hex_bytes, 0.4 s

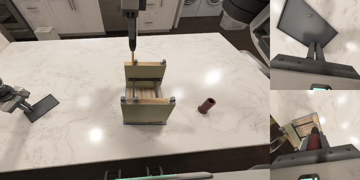R -10 211 427, 0 100 0, 7 0 100, 30. L -546 530 276, 1 100 0, -24 0 -97, 7. Base. Head -4 53. Camera 1307, 0 80 60, 100 0 0

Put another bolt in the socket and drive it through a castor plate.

7FF7FD82E800800800D198B28387C38027FE7C7EE6800800800800800
